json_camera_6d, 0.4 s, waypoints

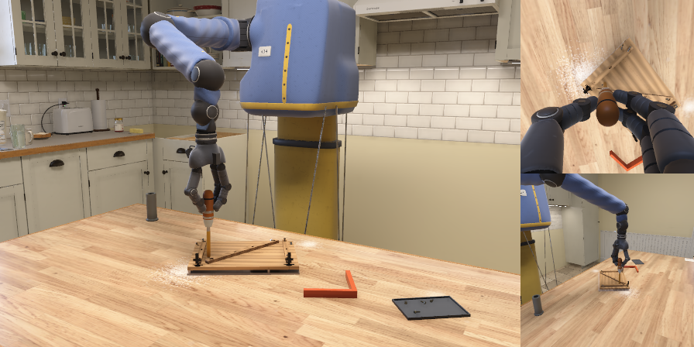R -146 88 1339, 2 98 21, 71 -16 68, 19, tips 0 -25 175, 15 18 177, -15 15 176. Base. Camera 523, 0 -98 -19
{"arm": {"position": [-0.146, 0.088, 1.339], "rotation": [-0.700, -0.136, 0.701, 0.714, -0.157, 0.682], "gripper": 0.019, "thumb": [0.000, -0.025, 0.175], "index": [0.015, 0.018, 0.177], "middle": [-0.015, 0.015, 0.176]}, "base": [0.000, 0.000, 0.000]}

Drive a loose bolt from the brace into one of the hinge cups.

{"arm": {"position": [-0.140, 0.087, 1.348], "rotation": [-0.700, -0.137, 0.701, 0.714, -0.159, 0.682], "gripper": 0.004, "thumb": [0.000, -0.005, 0.167], "index": [0.015, 0.000, 0.170], "middle": [-0.015, 0.001, 0.171]}, "base": [0.000, 0.000, 0.000]}
